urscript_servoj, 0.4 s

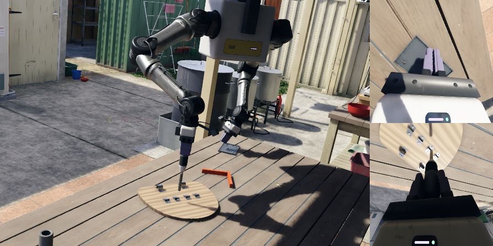R joints 55 60 -83 87 73 -66 -31, 486 -423 230, 0 0 -100, 87 -49 0, 31. L joints -54 6 -21 105 17 -48 89, -44 61 52, -5 -45 -89, -99 10 0, 2. Torso joints 570. Base. Camera 1803 -1072 801, -86 41 -30, 39 91 13
servoj([0.9552, 1.0422, -1.4522, 1.5143, 1.2762, -1.1475, -0.5456]) # right
rq_move(170) # right
servoj([-0.9453, 0.0989, -0.3676, 1.8304, 0.3027, -0.8320, 1.5613]) # left
rq_move(250) # left
set_torso([0.570])
set_base([0.000, 0.000, 0.0000])

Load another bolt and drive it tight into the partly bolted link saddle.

servoj([0.9568, 1.0422, -1.4515, 1.5140, 1.2768, -1.1491, -0.5461]) # right
rq_move(255) # right
servoj([-0.9206, 0.1146, -0.3841, 1.8427, 0.3003, -0.8604, 1.5404]) # left
rq_move(248) # left
set_base([0.000, 0.000, 0.0001])
